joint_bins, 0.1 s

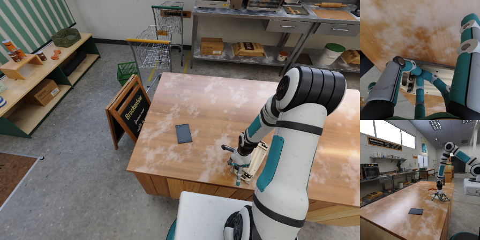R joints 9 41 127 -15 14 80, 424 -73 26, -5 -6 -100, 27 -96 4, 2, tips 0 -9 132, 108 -35 133, 6 7 133, -5 7 132, -110 -36 132. Torso joints 720. Base. Camera 17 197 900, 61 9 -78, 15 -99 0

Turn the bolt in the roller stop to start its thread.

128 128 128 128 128 168 1 128 128 128 128 128 128 128 128 128 128 128 128 128 128 128 128 128 128 128
